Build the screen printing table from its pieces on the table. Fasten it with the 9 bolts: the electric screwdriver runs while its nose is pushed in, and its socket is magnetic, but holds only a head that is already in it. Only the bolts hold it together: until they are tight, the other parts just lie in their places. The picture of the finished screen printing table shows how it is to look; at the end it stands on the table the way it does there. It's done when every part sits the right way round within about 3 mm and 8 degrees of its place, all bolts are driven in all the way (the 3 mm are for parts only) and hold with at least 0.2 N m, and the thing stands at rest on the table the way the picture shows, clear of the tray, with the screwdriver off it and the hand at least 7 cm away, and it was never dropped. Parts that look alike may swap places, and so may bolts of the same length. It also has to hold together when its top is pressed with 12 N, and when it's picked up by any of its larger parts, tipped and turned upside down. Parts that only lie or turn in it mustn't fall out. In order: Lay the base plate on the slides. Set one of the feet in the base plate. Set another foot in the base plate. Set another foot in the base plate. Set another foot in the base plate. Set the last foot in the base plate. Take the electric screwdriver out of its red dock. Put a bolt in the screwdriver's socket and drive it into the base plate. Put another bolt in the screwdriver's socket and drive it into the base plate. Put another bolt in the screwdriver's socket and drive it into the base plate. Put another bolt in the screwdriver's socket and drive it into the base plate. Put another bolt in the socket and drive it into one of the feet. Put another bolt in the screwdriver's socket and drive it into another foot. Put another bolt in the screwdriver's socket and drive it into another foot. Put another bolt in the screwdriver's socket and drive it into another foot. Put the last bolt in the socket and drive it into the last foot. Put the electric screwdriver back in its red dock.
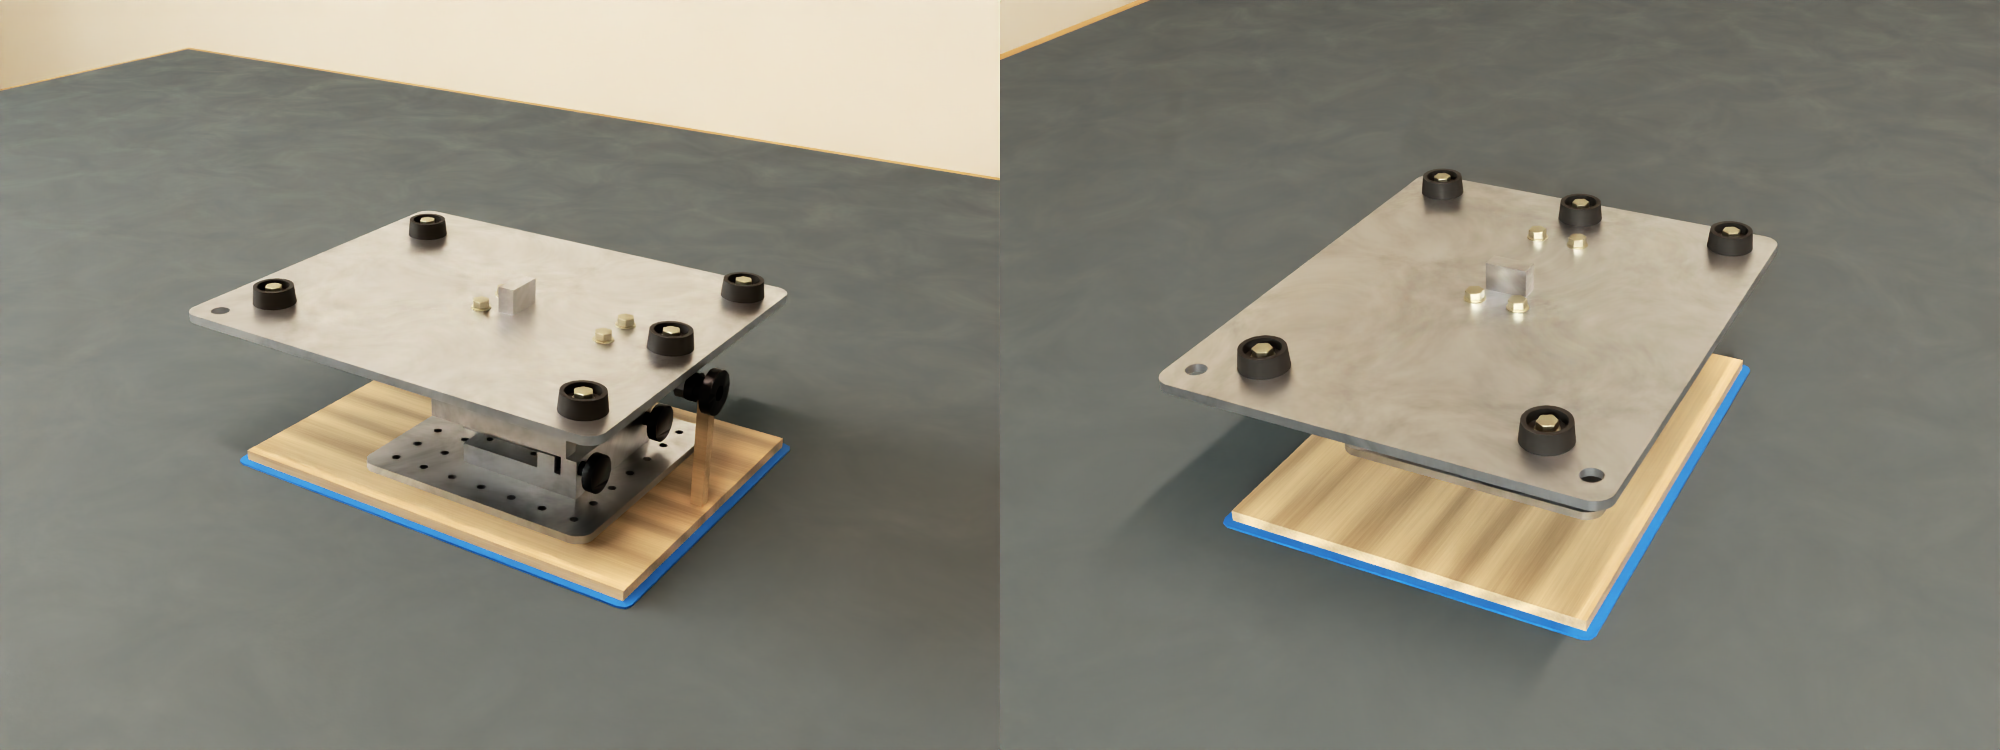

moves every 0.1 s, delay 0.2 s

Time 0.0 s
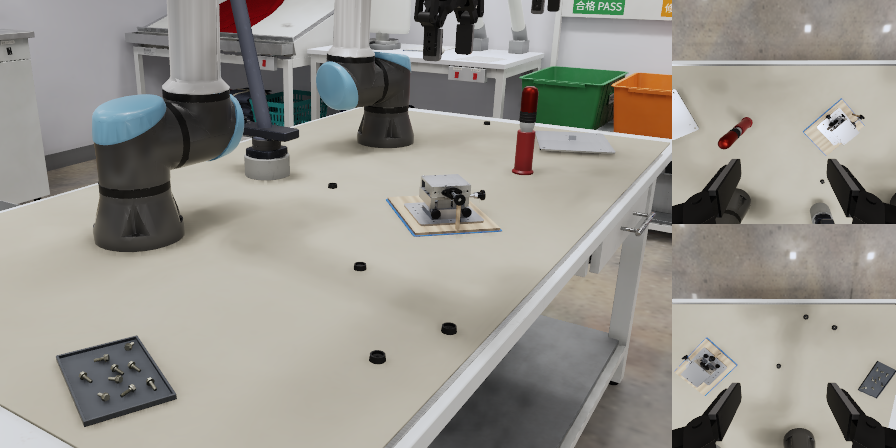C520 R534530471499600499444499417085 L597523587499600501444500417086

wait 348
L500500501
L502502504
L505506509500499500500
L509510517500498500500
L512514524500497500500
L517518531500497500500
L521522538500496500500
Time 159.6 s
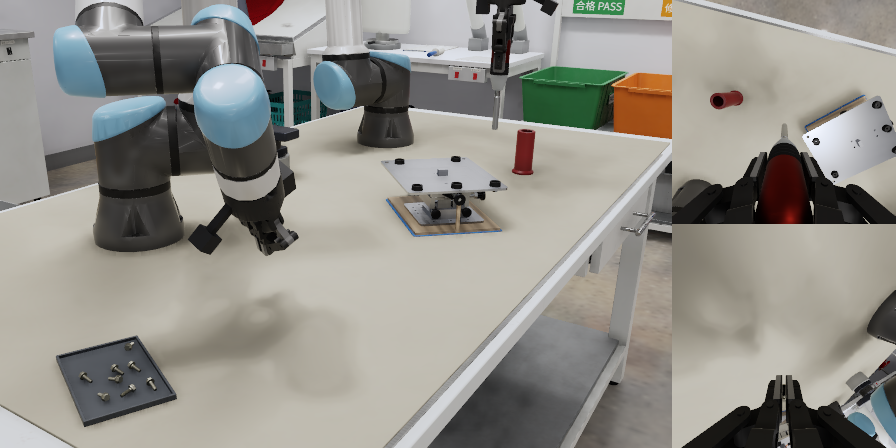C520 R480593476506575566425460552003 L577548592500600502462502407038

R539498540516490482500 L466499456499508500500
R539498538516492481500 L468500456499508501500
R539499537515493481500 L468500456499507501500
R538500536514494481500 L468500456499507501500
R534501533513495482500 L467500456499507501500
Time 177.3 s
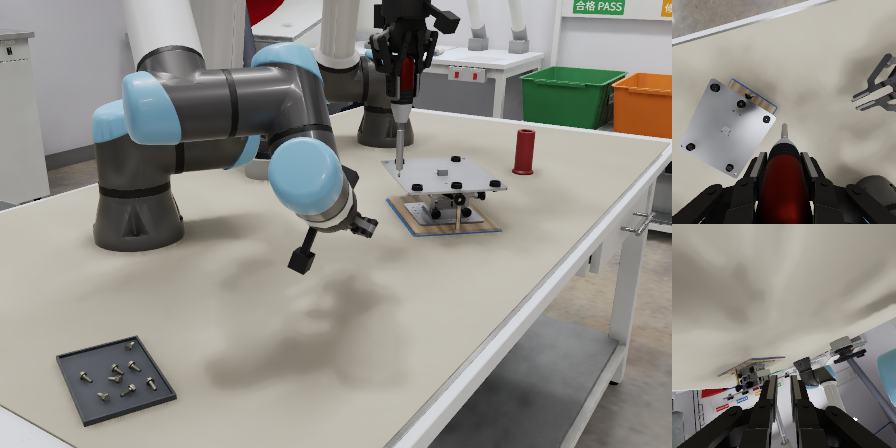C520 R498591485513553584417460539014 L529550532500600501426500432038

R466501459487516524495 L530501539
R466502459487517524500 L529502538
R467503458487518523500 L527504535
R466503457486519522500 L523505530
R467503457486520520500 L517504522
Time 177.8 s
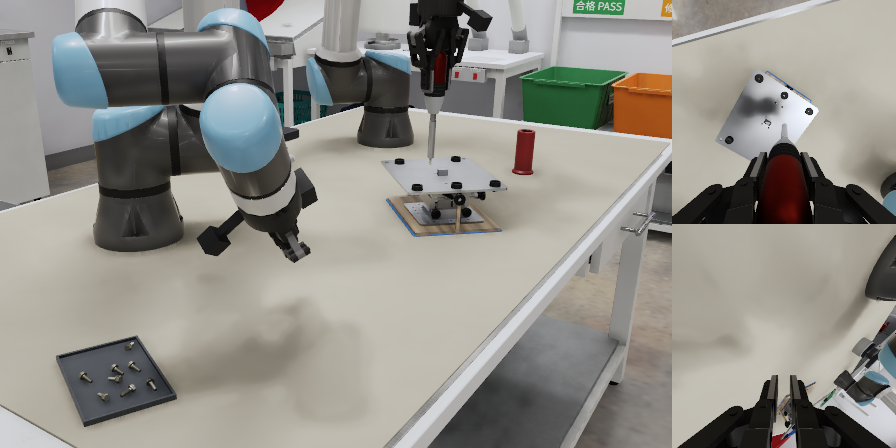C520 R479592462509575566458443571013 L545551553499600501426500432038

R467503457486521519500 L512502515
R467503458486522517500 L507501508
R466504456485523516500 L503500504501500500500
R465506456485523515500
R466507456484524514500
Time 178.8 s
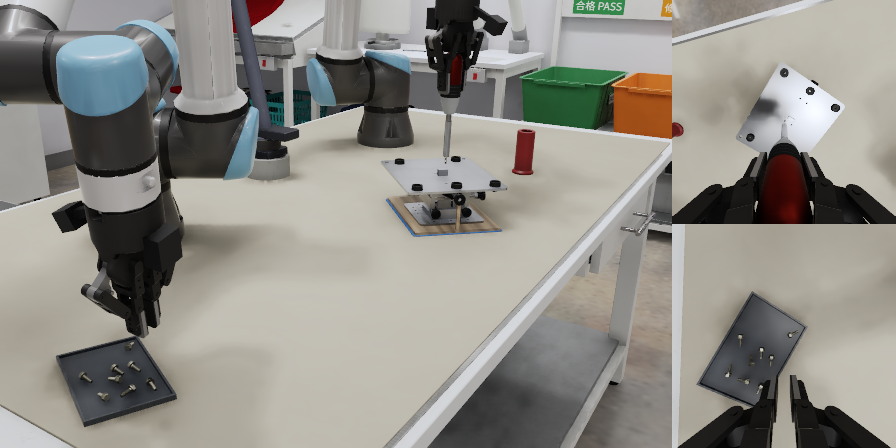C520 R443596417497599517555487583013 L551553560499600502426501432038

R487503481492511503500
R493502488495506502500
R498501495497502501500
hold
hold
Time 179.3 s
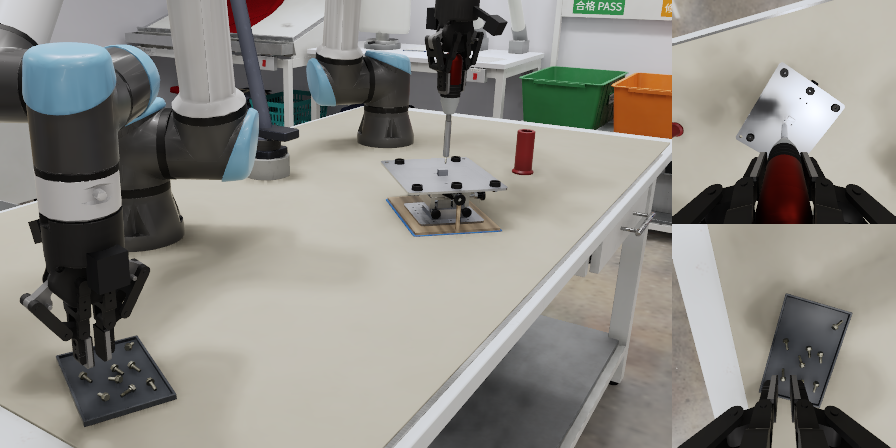C520 R436598408494600506569500572013 L551553560499600502426501432038

hold
R500500500
hold
hold
hold
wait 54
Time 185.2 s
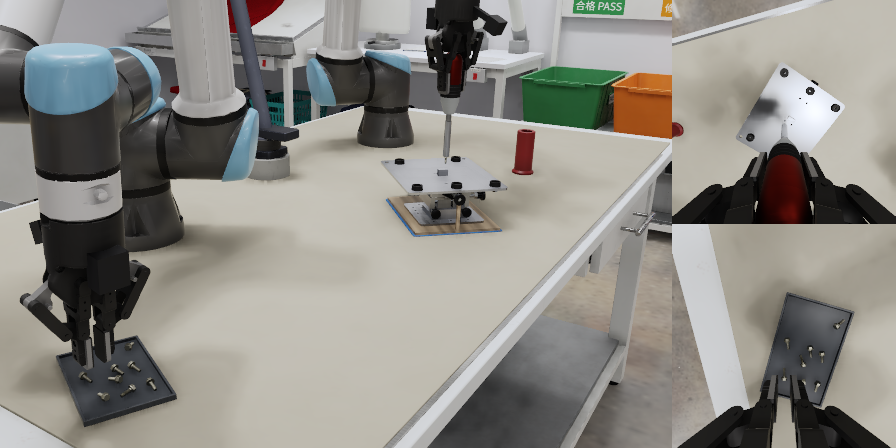C520 R436598408494600505569501572013 L551553560499600502426501432038

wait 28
R500502500
R500505500 L500501499
R500509501 L500503499
R500512501 L500505499
R500514501 L500506499
R499515500 L500507499
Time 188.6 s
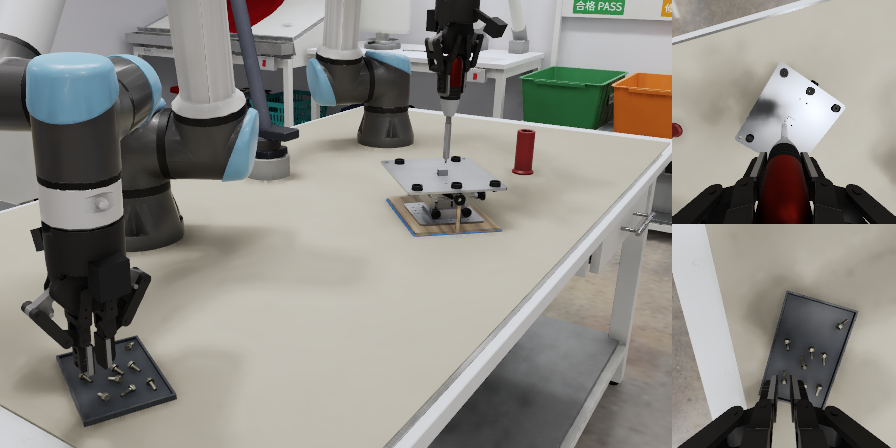C520 R436601408494600505569501572013 L551554560499600502426501432038

R499513501 L500506499
R500510501 L500505500
R500506500 L500503500
R500504500 L500502500
hold
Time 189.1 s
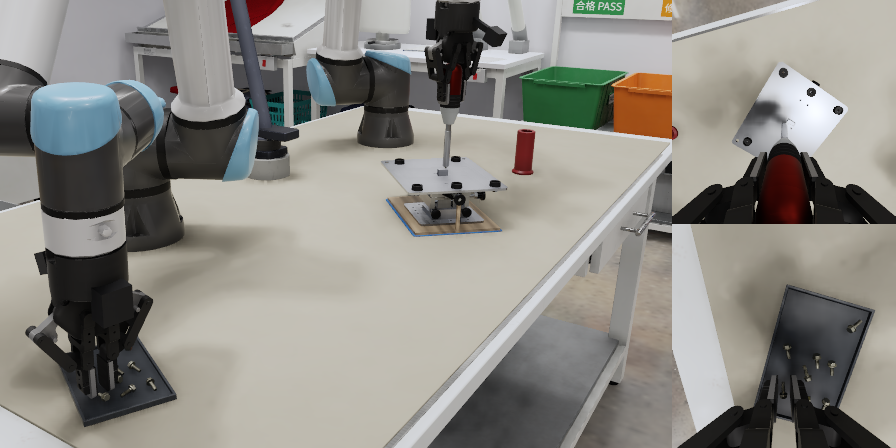C520 R436607408494600505569501572013 L551558560499600502426501432038

hold
R500500500500500500487
hold
hold
hold
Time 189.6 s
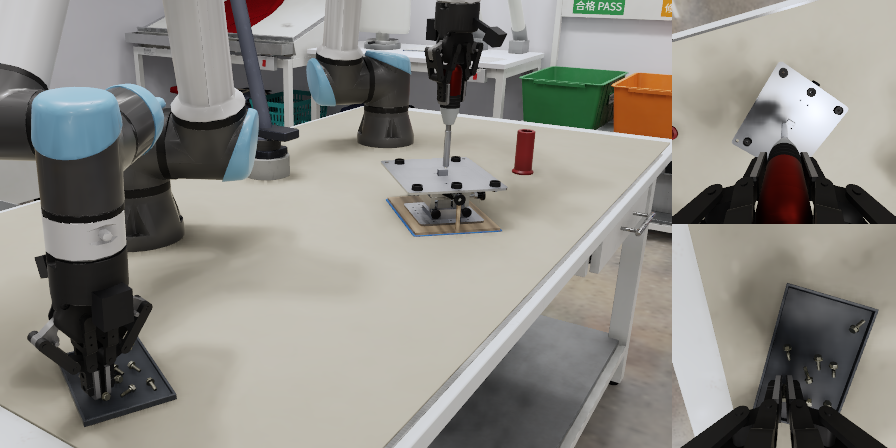C520 R436608408494600505569501572003 L551558560499600502426501432038

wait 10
L500500500
hold
L500499500
hold
hold
L500499501
hold
hold
L500500500
hold
L500500500
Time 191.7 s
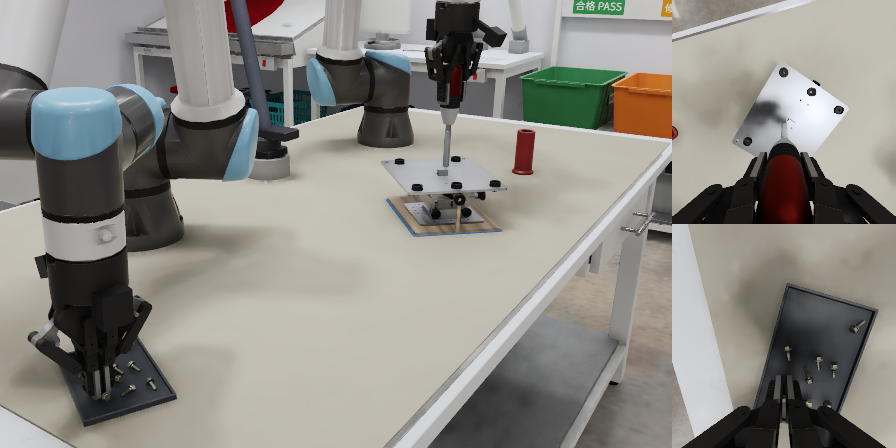C520 R436608408494600505569501572003 L551558560499600502426501432038

L500500499
hold
hold
hold
hold
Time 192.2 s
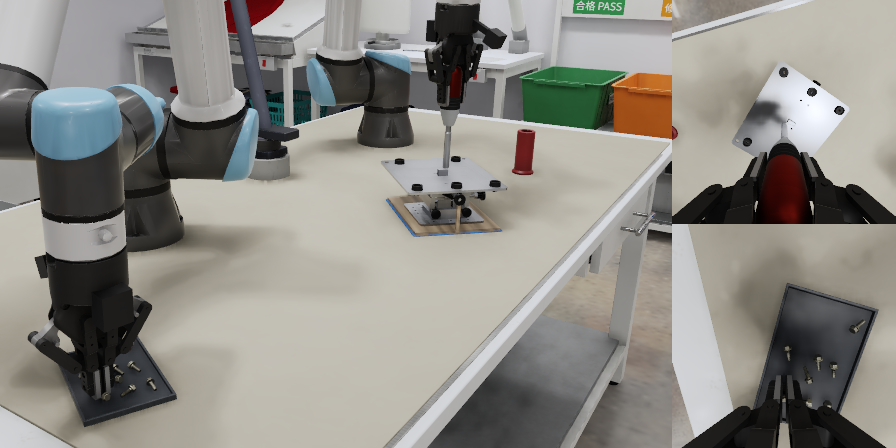C520 R436608408494600505569501572003 L551558560499600503426501432038

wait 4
R500499500 L500500500
R500497501
R501493501 L500501500
R502488502501499500500 L500502500
R504484505502497500500 L500503499
R509482512505493499500 L500504499
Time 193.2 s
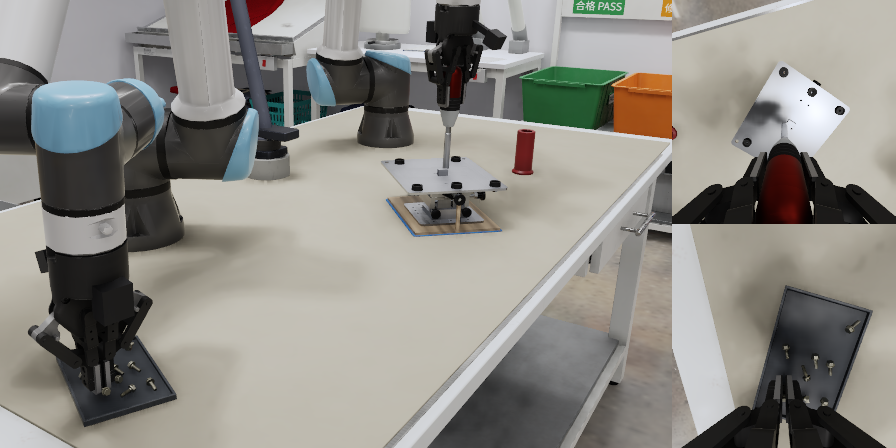C520 R437605408494600505569500573003 L551559560499600502426501432038

R515484520508488497500 L499504499
R521487529510483495500 L499504499
R526490536513480494500 L500504499
R530492540515478492500 L500504500
R531495542515476491500 L500504500
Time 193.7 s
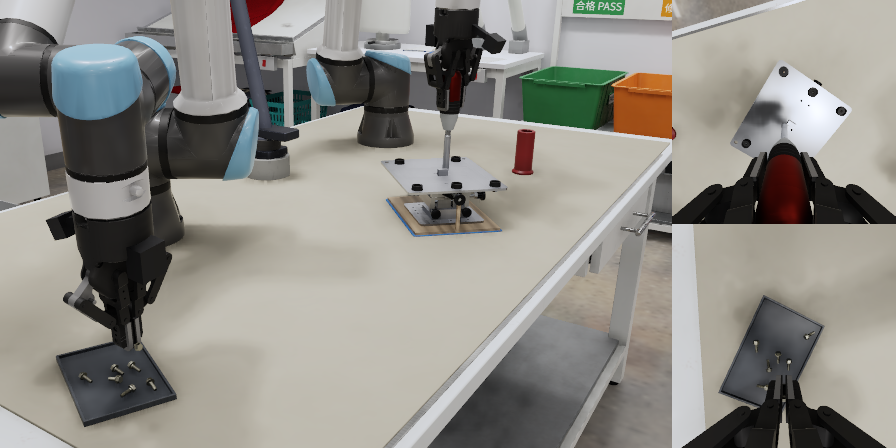C520 R446597421497598518548485586003 L551560559499600503426502432038

R533497544515476489500 L500504500
R533498544515477488500
R534497543515477486500
R534497543515478484500
R533497543515479483500
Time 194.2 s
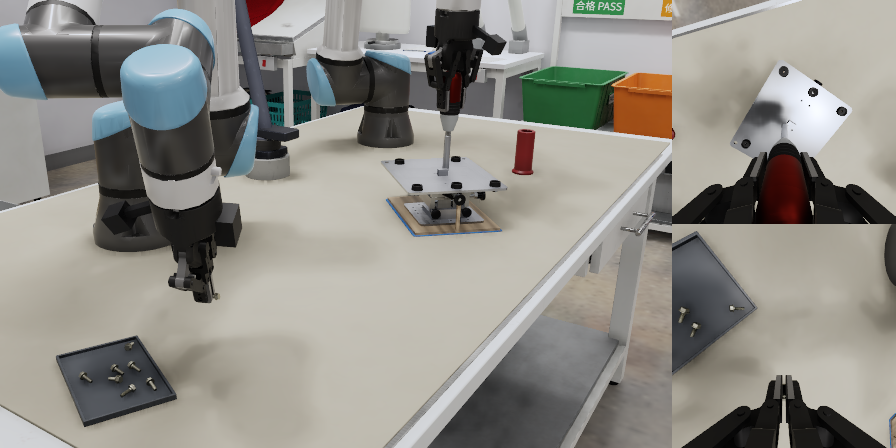C520 R465595446502589546497454589003 L551561560499600503426502432038

R532496542514479483500
R533496544514480481500 L500504500
R533496543514481480500
R534496544514482479500
R534497543513483478500
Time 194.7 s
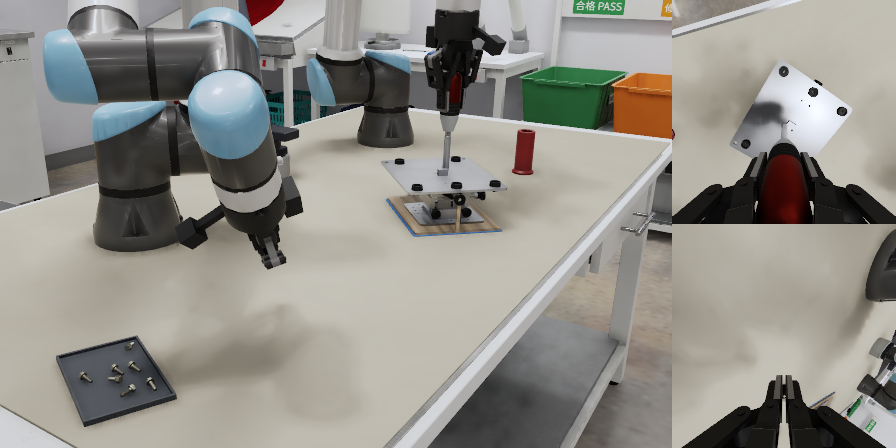C520 R481593467507575566454444569003 L551561560499600503426501432038

R534499544513485477500
R533499544512486476500
R532499544512487475500 L500504499
R532499543512488475500
R532500541512489474500
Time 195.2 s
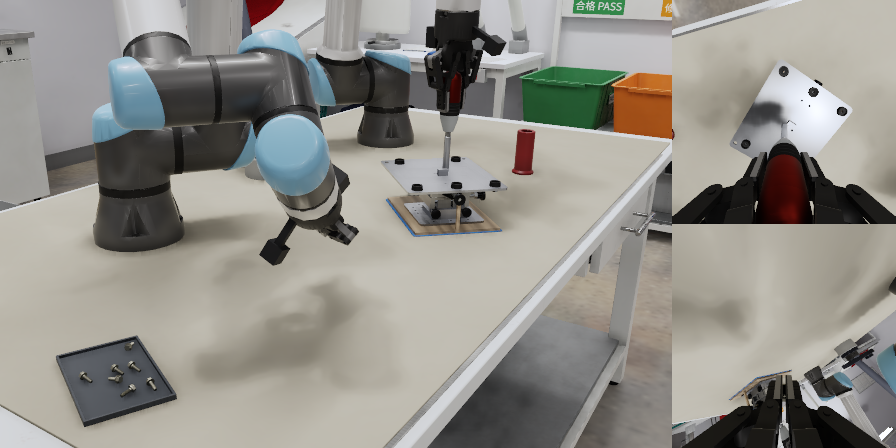C520 R499592491512554583416460538003 L551561560499600503426501432038

R531500539511491475500 L500503500
R527500534509493478500
R522501527507495482500
R515502519506497488500 L501504500
R509501511504499492500
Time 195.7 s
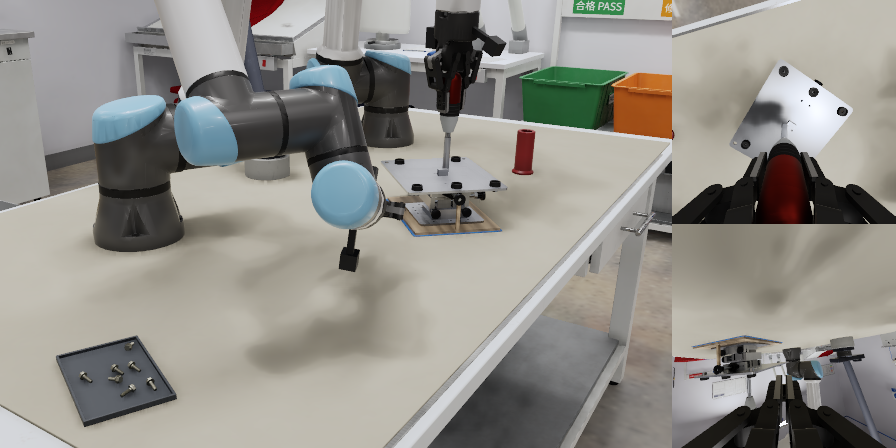C520 R514592510514533593402493517003 L551561560499600503426502432038

R503501505
L500504499
hold
R501500499
hold
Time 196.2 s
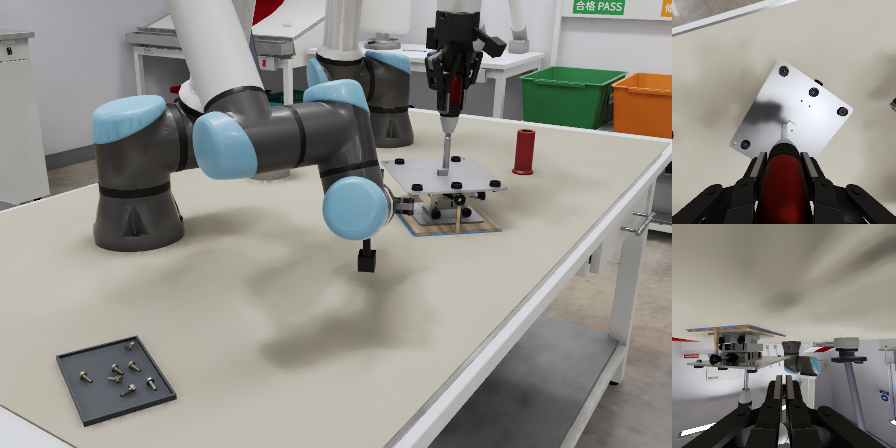C520 R516592513516528595401500516003 L551561560499600503427501432038

R500500500
hold
hold
hold
hold
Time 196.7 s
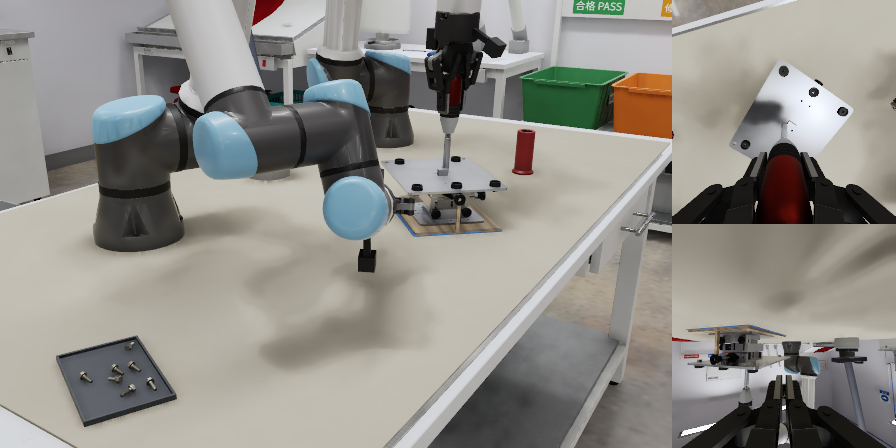C520 R516592513516528595401500516003 L551562559499600503426501432038

hold
hold
hold
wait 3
L500501500
L500499500
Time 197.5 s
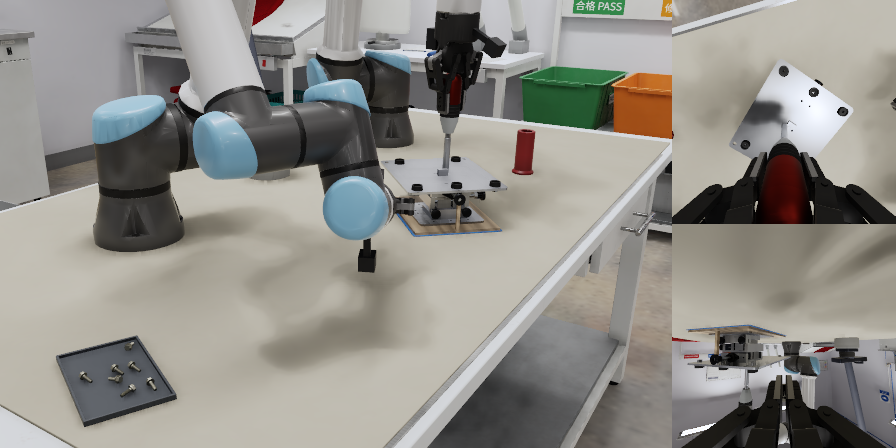C520 R516592513516529595401500516003 L551562559499600503426501432038

L500494500
L500489500
L498482497
L495478493
L489481486
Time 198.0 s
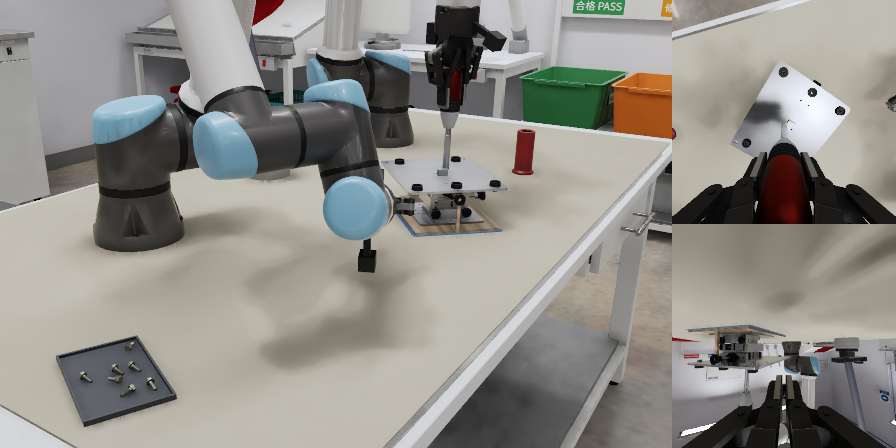C520 R516592513516528595401499516003 L551557559499600502426501432038

L482484478
L476488470
L472492462
L469496458
L468498456
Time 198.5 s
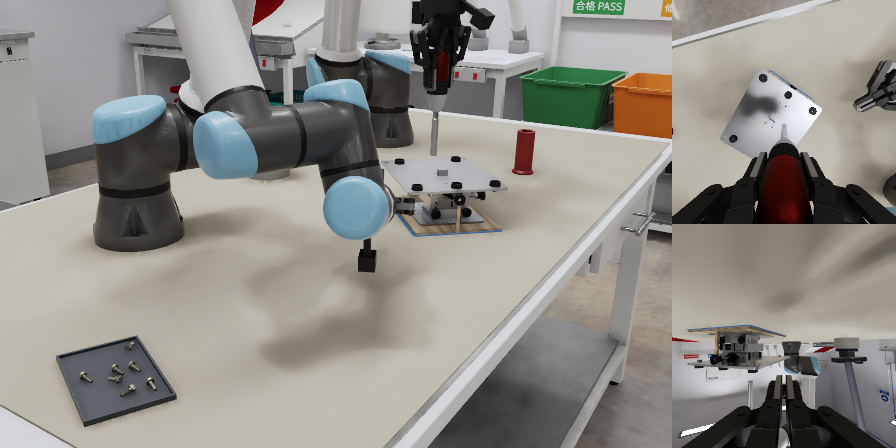C520 R516592513515529595401499516003 L540549546500600503426502432038

L468499456499501500500
L467501458
L470503463
L474504467
L481504475
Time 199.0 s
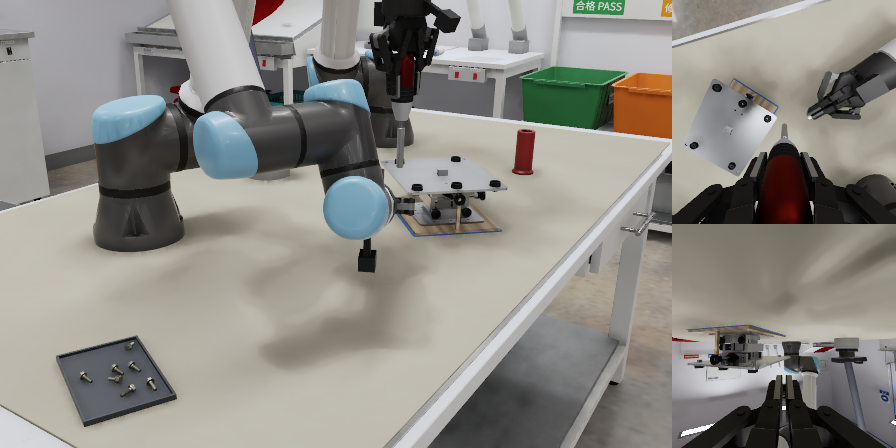C520 R516592513515529595401499516003 L523550523500600503426502433038

L488502484
L494501492
L498500497
hold
hold
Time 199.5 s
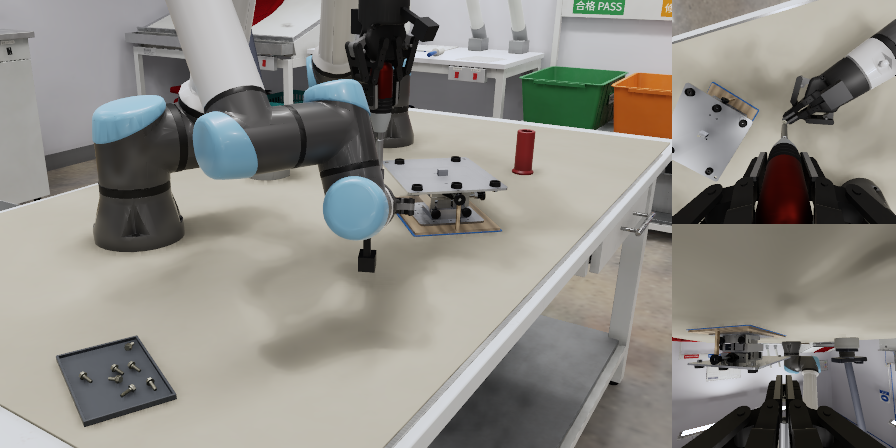C520 R516592513516528595401499516003 L517551515500600502426501433038

hold
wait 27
L500500500
L500501500
L500503499
L500505499
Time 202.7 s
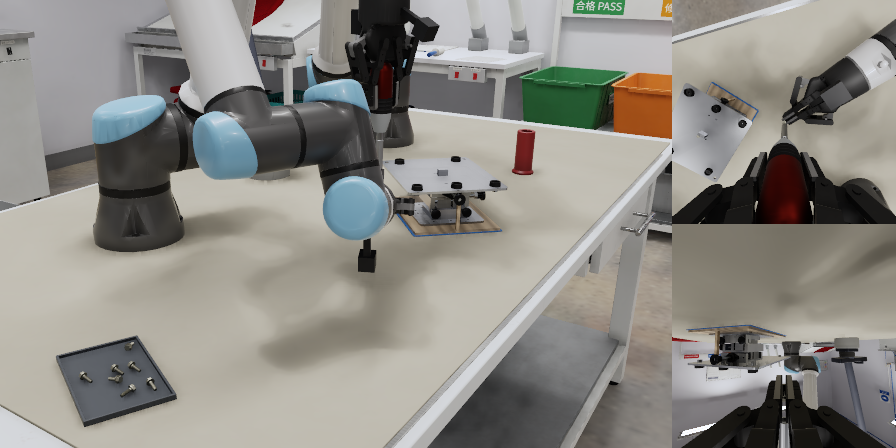C520 R516592513516528595401499516003 L517552515500600502426501433038

L501507500
L501507500
R500499500 L501506500
L500505500
hold
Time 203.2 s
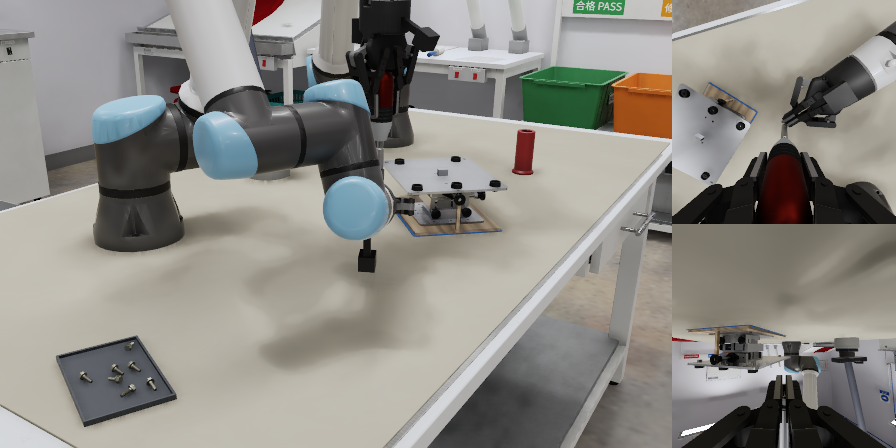C520 R516592513516528595401499516003 L517555515500600502426501433038

L500501500
R500500500
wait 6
L500500500500498500500
L500500501500495500500
L500500501500491500500
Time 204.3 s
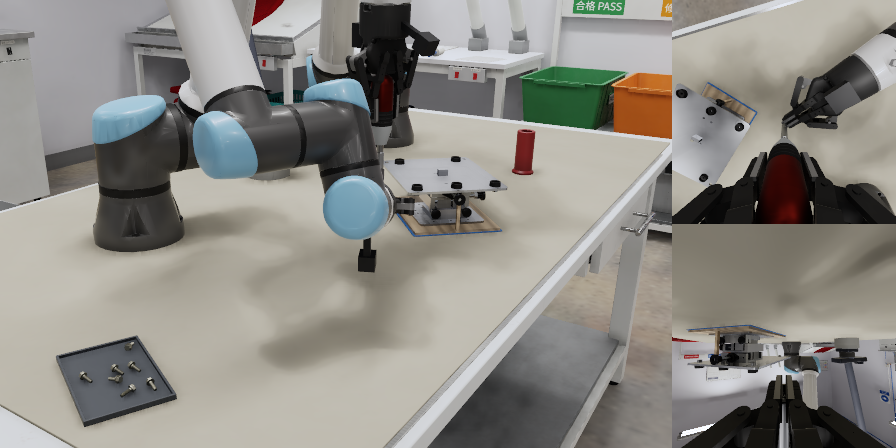C520 R516592513516529595401500516003 L517556515500600502427501432038

L500500501500487500500
L500500500500484500500
L500500500500482500500
L500500500500480500500
L500500501500479500500
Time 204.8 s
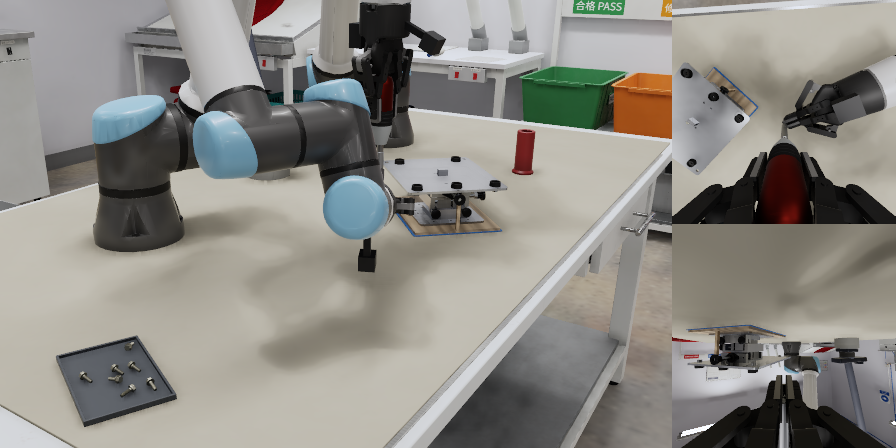C520 R516592513516529595401500516003 L517556515500600502446502416038

L500500501500480500500
L500500500500480500500
L500501500500480500500
L500500500500480500500
L500500500500480500500
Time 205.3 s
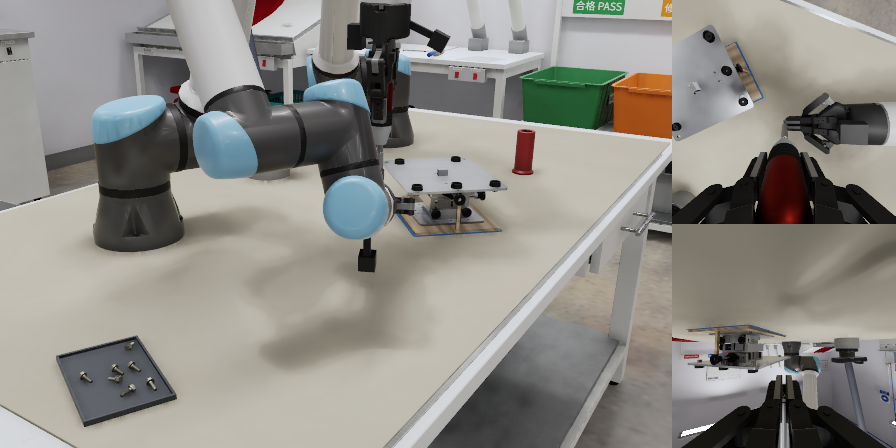C520 R516592513516529595401500516003 L517556516499600502482502402038

L500500500500480500500
L500500500499480500500
L500499500499480500500
L500499500500481500500
L500499500500481500500
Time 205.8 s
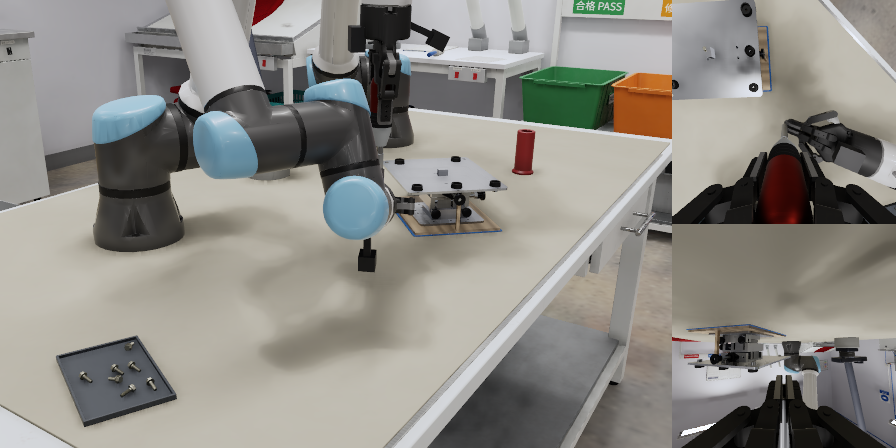C520 R516592513516528595401499516003 L517557516499600502520502402038

L500500500500484500500
L500501500500488500500
L500501500500491500500
L500501500500494500500
L500500500
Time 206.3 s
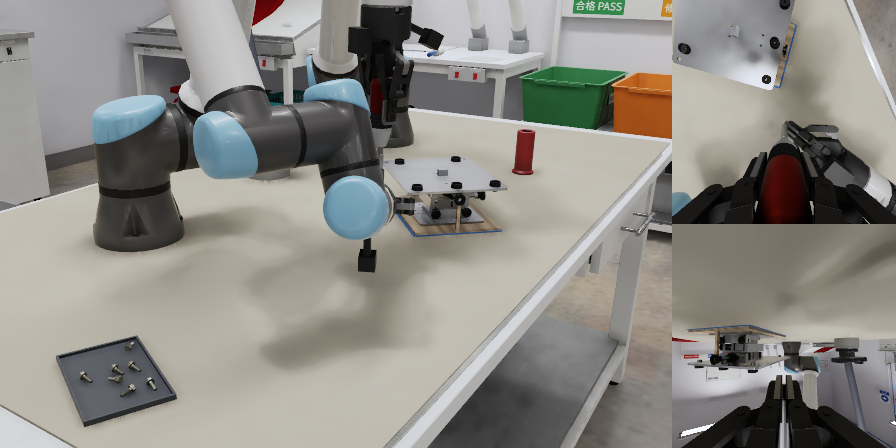C520 R516592513515529595401499516003 L517557516499600502545502411038

hold
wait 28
R500500500500500500514
R500500500500500500508
hold
R500499498 L500496500
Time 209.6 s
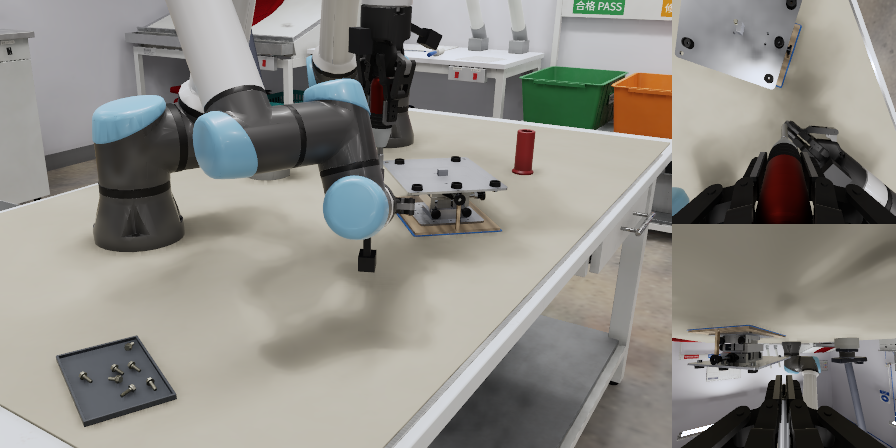C520 R516592513516529594401499516021 L517557516499600502547502412038

R499499495 L500494500
R496498489499500501500 L502491501
R493498483498500502500 L504488504
R489498475495501503500 L511486509
R483498468492501505500 L518486516
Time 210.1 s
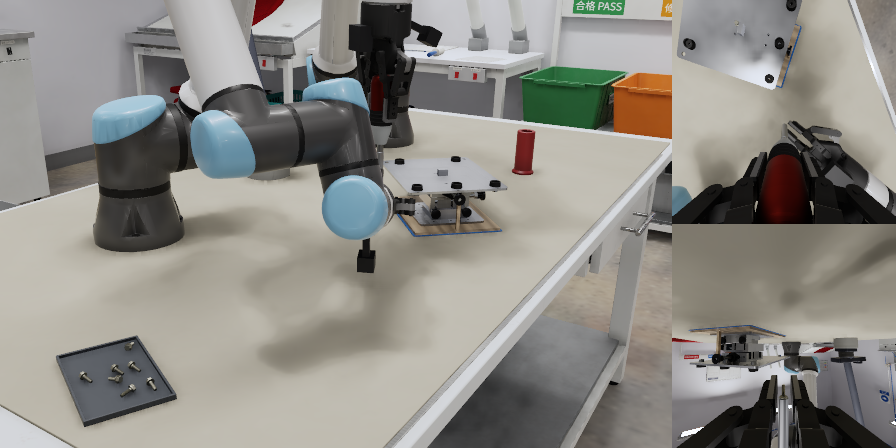C520 R515591510515530594401499516014 L518555516499600502547502412038

R477498463489501507500 L528489524
R473499460487502509503 L536494531
R471500458485503510503 L540499534
R470501456484503510496 L541502536
R470502456484503510500 L536504532
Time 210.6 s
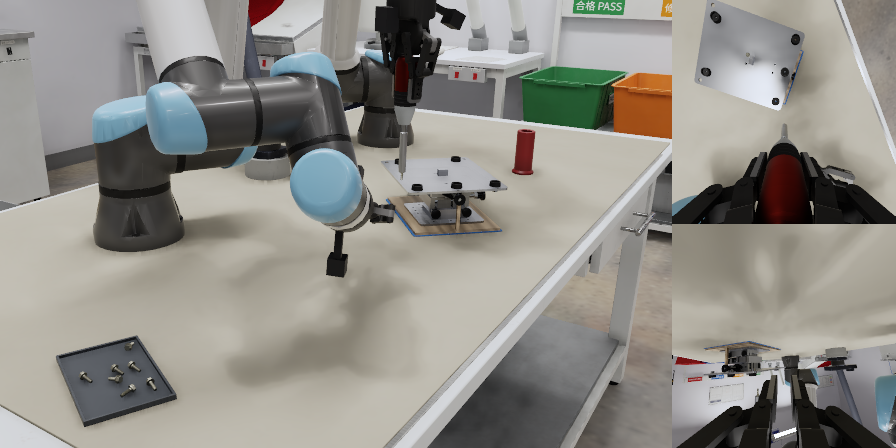C520 R503591491514548587403490521017 L532550528498600501547502412038

R469502457483503510500 L531505527
R468502457483503509500 L523504520
R468502457483504509500 L515503513
R469503457483505509500 L507502507
R469502457483505508500
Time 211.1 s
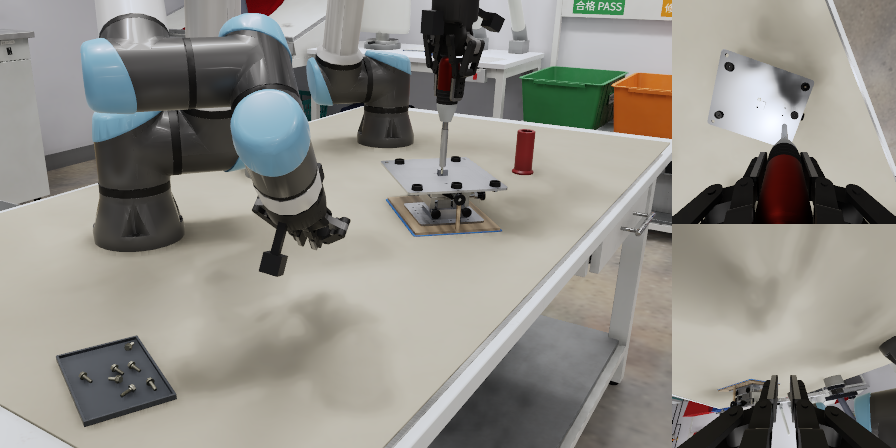C520 R487592467510573568407482532013 L548553543498600501547502412038

R468504456483505508500
R467505456483506508500
R467505457483506507500
R468504457483506507500
R468503456482506507500
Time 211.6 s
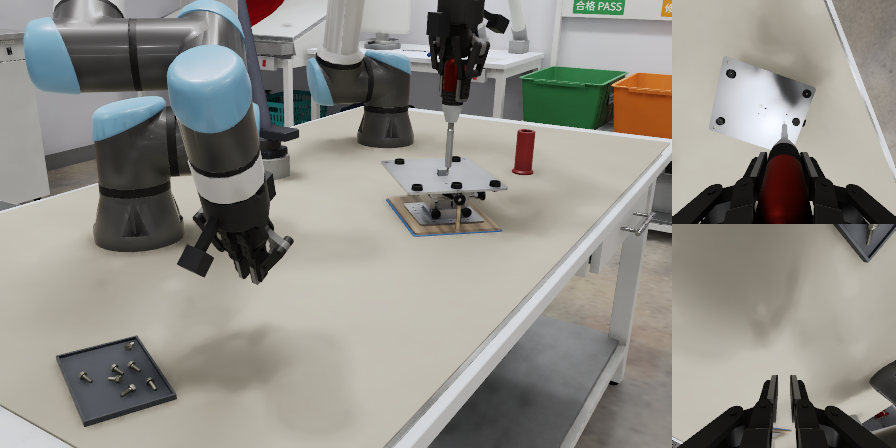C520 R469593444504590543414481548013 L549553544498600502547502412038

R469503456482506506500
R470504456483507505500
R471505456483507504500
R474505461484506504500
R478505469487505503500
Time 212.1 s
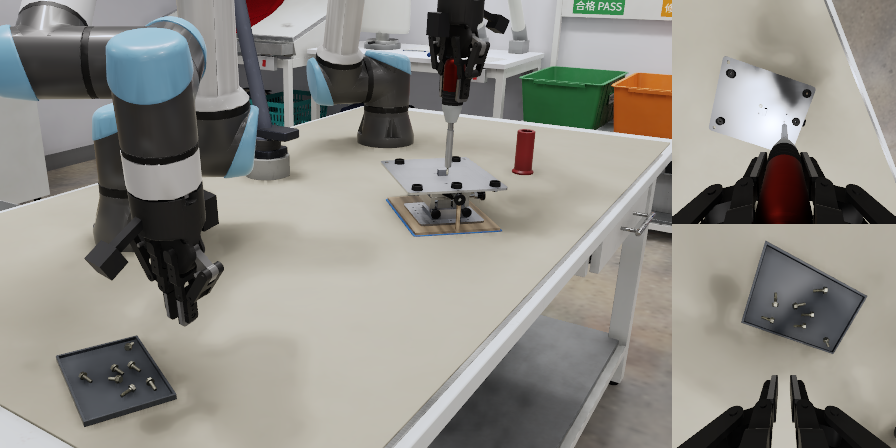C520 R452595421498599514423490563013 L549553544498600502547502412038

R483504477490504503500
R489502485493502502500
R495501492495501501500
hold
hold
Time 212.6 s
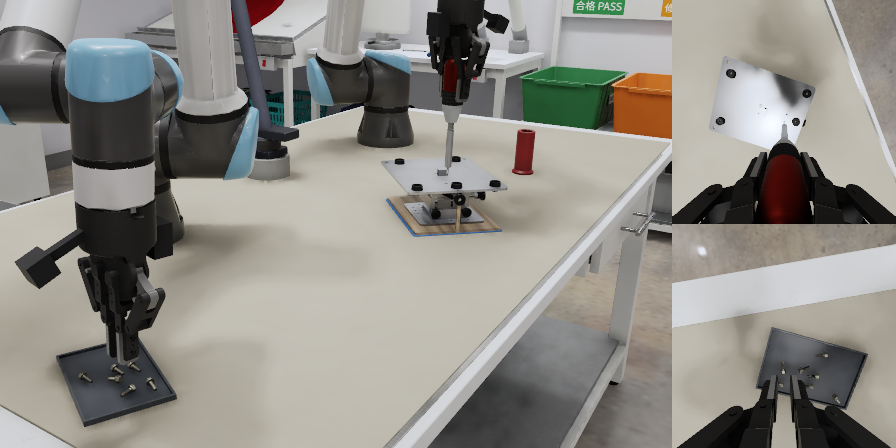C520 R443597408494600496428498569013 L549553544498600502547502412038

hold
hold
R500500500
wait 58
R500501500
R500504500
R499508499 L500500500
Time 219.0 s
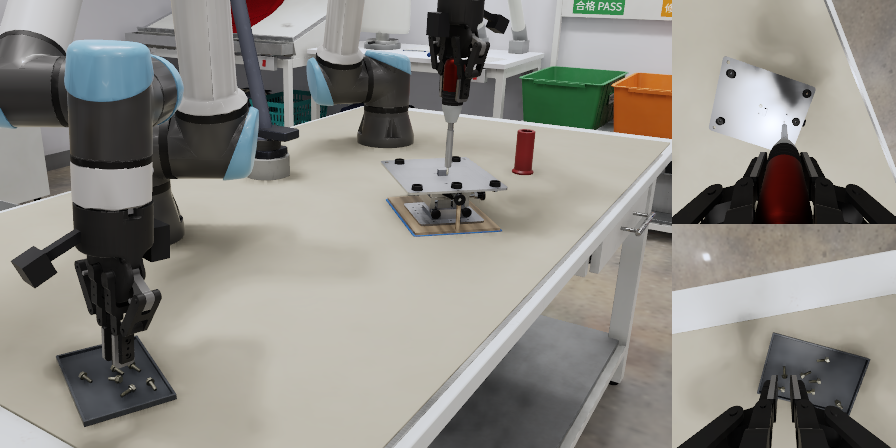C520 R443597407494600495428499570013 L549553544498600502547502412038

R499511499 L499503500
R499513499 L499505500
R499516500 L500506500
R499516500 L500506500
R500513499 L500506500
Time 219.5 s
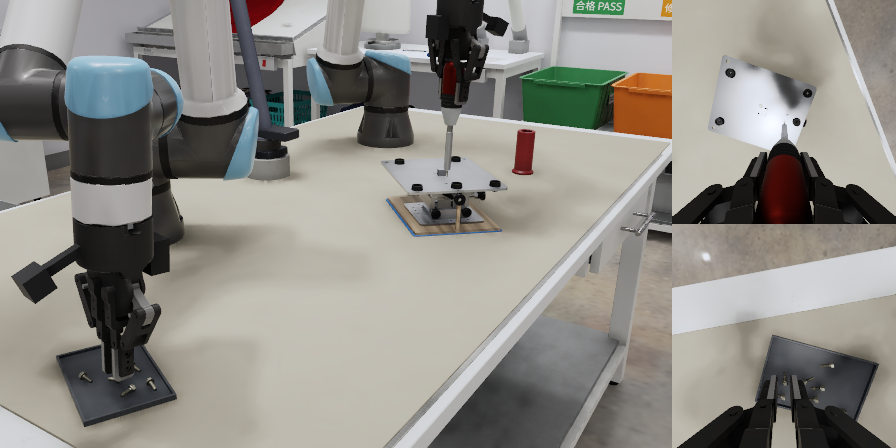C520 R442602407494600495428499570013 L549555544498600502547502412038

R500509499 L500505499
R499505500 L500503500
R499503500 L500501500
R500501500
hold
